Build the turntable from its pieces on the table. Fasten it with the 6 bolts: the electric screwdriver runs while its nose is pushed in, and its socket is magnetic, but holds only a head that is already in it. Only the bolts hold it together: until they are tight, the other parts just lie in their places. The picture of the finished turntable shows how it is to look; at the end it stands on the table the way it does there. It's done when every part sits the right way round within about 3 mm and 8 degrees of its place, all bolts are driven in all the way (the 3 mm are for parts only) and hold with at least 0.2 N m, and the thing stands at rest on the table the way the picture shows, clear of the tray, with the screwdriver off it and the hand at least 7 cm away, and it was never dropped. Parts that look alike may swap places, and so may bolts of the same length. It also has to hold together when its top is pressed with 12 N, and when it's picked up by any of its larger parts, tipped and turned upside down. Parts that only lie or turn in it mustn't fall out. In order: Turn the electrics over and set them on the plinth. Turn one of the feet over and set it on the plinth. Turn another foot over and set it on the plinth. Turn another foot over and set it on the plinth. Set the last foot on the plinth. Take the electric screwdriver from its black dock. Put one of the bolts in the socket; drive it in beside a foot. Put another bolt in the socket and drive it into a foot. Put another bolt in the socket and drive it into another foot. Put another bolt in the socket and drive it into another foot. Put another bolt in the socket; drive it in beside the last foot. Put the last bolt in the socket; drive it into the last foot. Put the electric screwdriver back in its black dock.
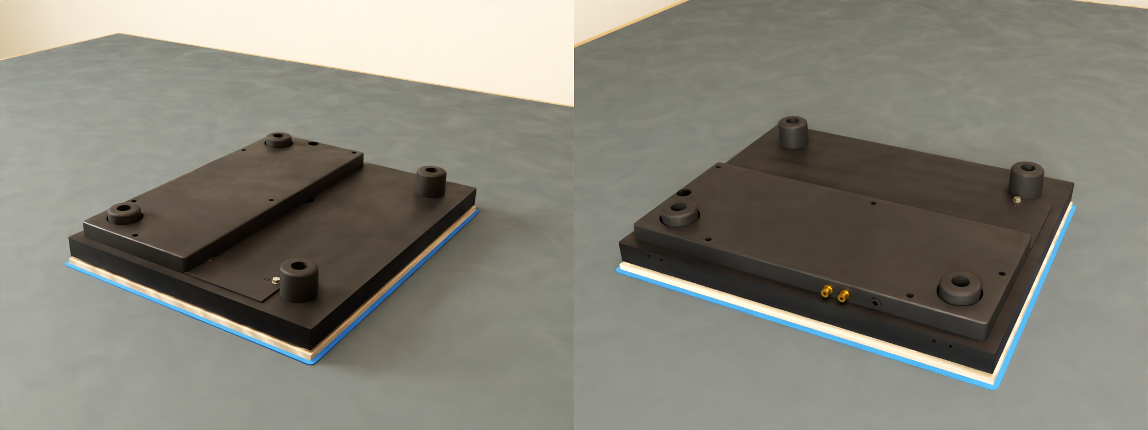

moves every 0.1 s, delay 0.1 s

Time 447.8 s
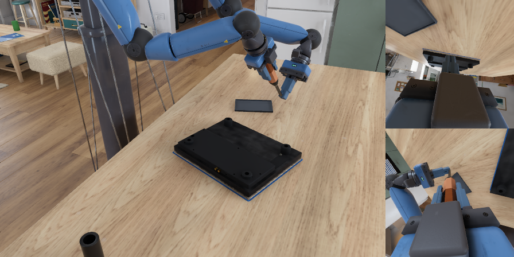C532 R562605504543579543444561444031e459574493 L578636521454576454571500429001e532566572

hold
R499500500
R498499500
R499500500
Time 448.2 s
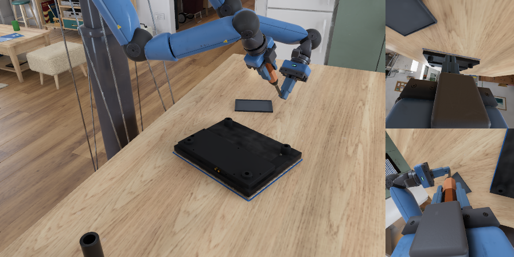C532 R561604504543579543444561444031e459574493 L578636521454576454571500429002e532566572

hold
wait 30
L499498499499500501514
L499498499499500501508
L499498499
